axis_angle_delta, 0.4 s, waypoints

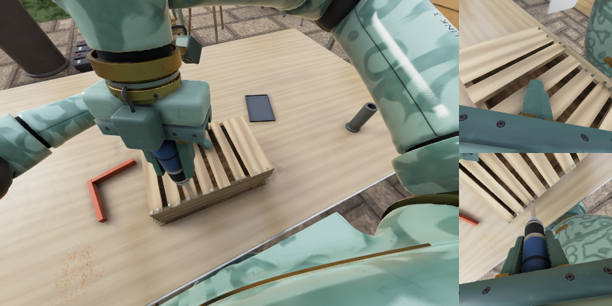R 334 -2 240, -17 10 -98, -49 -87 0, 32. L 461 -79 96, -63 -53 -57, -64 77 0, 0. Base. Head -24 57. Camera 195 -28 456, 50 -22 -84, -41 -91 0

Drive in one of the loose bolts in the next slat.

right position: 0.1 0.0 0.1; gripper: 2.2
left position: 0.0 0.0 -0.5; rotation: 0.81 -0.58 0.04 0.7; gripper: 0.0
base: 0.0 0.0 0.0
head: 0.1 0.0
